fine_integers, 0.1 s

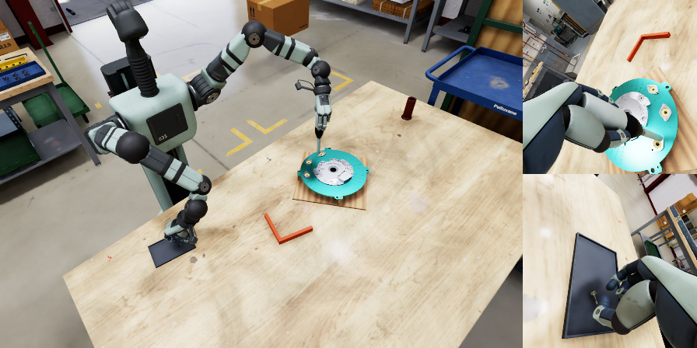R 430 -200 26, 0 -1 -100, -71 -71 0, 4, tips 14 27 91, 15 51 92, 5 37 62, -9 34 55. L 483 450 204, 1 -4 -100, -82 57 -3, 27, tips 12 -19 105, 19 -59 105, 5 -59 106, -9 -36 46. Base. Camera 1124 -329 983, -56 41 -72, 65 75 -7
42977,-20002,2618,28974,-12015,77,433,1446,2716,9077,1501,5144,9181,541,3674,6226,-877,3396,5520,48316,44994,20356,14506,-27723,648,2693,1211,-1946,10475,1923,-5924,10507,475,-5874,10577,-851,-3627,4648,0,0,0

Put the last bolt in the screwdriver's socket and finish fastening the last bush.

42969,-20012,2619,28976,-12016,78,462,1453,2722,9077,1492,5159,9188,536,3688,6218,-875,3396,5530,48317,44905,20402,14511,-27729,649,1138,1449,-4934,9377,1801,-4467,10088,461,-4275,9950,-847,-3618,4690,-3,8,1
